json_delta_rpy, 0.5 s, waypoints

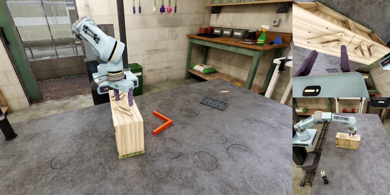R 700 -71 210, 0 1 -100, -88 -48 0, 65. Base. Camera 1272 -188 521, -81 34 -48, 40 91 -2

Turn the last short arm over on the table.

{"arm": {"position": {"x": 0.3, "y": -0.2, "z": 3.1}, "rotation": {"roll": -0.1, "pitch": 0.2, "yaw": 0.0}}, "base": {"forward": 0.0, "left": 3.7, "turn_left": 0.0}}
